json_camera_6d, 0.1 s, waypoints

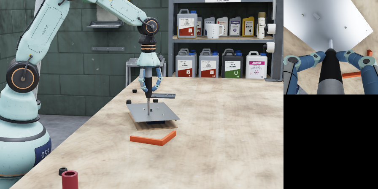R 28 -27 1658, 1 98 19, 41 17 -90, 24, tips 0 -19 146, 16 10 146, -18 11 146. Base. Camera 1244, -1 -98 -21
{"arm": {"position": [0.028, -0.027, 1.658], "rotation": [0.911, -0.086, 0.403, 0.411, 0.165, -0.896], "gripper": 0.024, "thumb": [0.000, -0.019, 0.146], "index": [0.016, 0.010, 0.146], "middle": [-0.018, 0.011, 0.146]}, "base": [0.000, 0.000, 0.000]}

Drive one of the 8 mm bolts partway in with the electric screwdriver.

{"arm": {"position": [0.029, -0.023, 1.659], "rotation": [0.912, -0.086, 0.402, 0.411, 0.172, -0.895], "gripper": 0.009, "thumb": [-0.002, 0.008, 0.130], "index": [-0.016, -0.009, 0.119], "middle": [0.016, -0.011, 0.119]}, "base": [0.000, 0.000, 0.000]}
